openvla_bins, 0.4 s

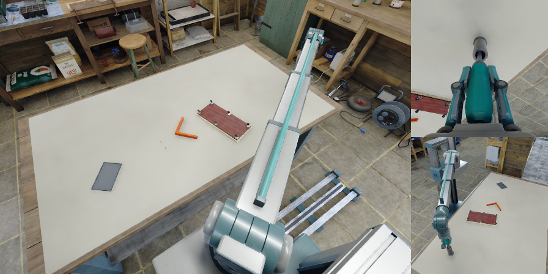R 534 -355 1164, -1 62 79, 94 28 -21, 28. Base. Camera 902, 0 -61 -79

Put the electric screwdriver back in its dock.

127 143 148 128 128 128 0 128 128 128
